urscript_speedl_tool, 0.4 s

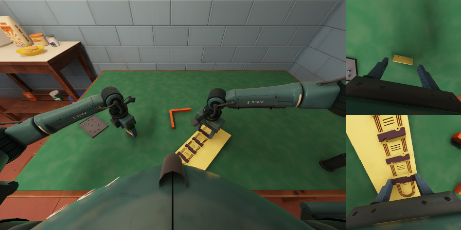R 155 473 314, 0 100 0, -71 0 70, 58. L -218 473 326, 0 100 0, 81 0 -58, 78. Base. Head 0 48. Camera 517, 0 74 67, 100 0 0

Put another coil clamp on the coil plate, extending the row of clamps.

speedl(in_tool([0.001, -0.001, 0.020, 0.00, 0.00, 0.00]), a=5) # right
rq_move(143) # right
speedl(in_tool([0.000, 0.000, 0.000, 0.00, 0.00, 0.00]), a=5) # left
rq_move(73) # left
set_base([0.000, 0.000, 0.000])
set_head([0.00, 0.00])
